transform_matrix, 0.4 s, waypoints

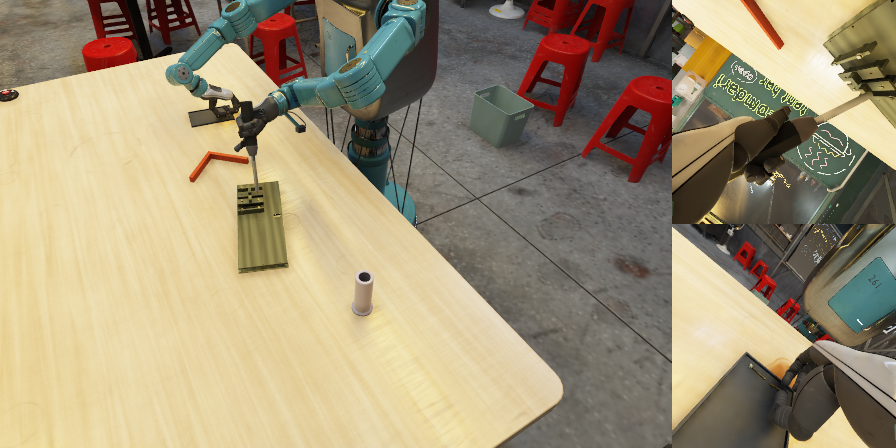R 480 -181 3, -12 3 -99, -97 23 12, 3, tips 17 34 106, 18 60 108, 6 43 74. L 570 268 211, 58 81 9, -81 56 19, 0, tips 67 -95 78, 21 -32 72, 5 -29 60. Base. Camera 839 1181 833, -36 -61 -71, -87 50 1
right matrix: -0.231 -0.966 -0.120 0.480 -0.973 0.229 0.027 -0.181 0.002 0.123 -0.992 0.003; gripper: 0.003; thumb: 0.017 0.034 0.106; index: 0.018 0.060 0.108; middle: 0.006 0.043 0.074
left matrix: -0.108 -0.809 0.577 0.570 0.179 0.555 0.812 0.268 -0.978 0.191 0.085 0.211; gripper: 0.000; thumb: 0.067 -0.095 0.078; index: 0.021 -0.032 0.072; middle: 0.005 -0.029 0.060
base: 0.000 0.000 0.000

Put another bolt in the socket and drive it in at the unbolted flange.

right matrix: -0.231 -0.966 -0.120 0.486 -0.973 0.229 0.027 -0.183 0.002 0.123 -0.992 0.001; gripper: 0.002; index: 0.018 0.059 0.108
left matrix: -0.110 -0.809 0.578 0.570 0.176 0.556 0.812 0.268 -0.978 0.191 0.081 0.211; thumb: 0.065 -0.096 0.080; index: 0.021 -0.031 0.065; middle: 0.005 -0.035 0.057
